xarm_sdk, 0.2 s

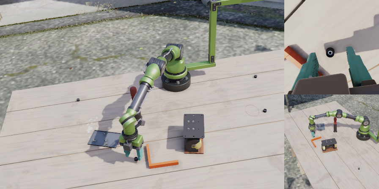R 519 -294 39, 0 0 -100, -50 -87 0, 52. Camera 1516 -245 1210, -77 2 -64, 11 99 -11
arm.set_servo_cartesian([519.4, -293.6, 38.6, 179.9, -0.1, -29.8])
arm.set_gripper_position(466)

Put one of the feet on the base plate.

arm.set_servo_cartesian([520.2, -292.5, 32.6, 179.9, -0.1, -29.7])
arm.set_gripper_position(267)
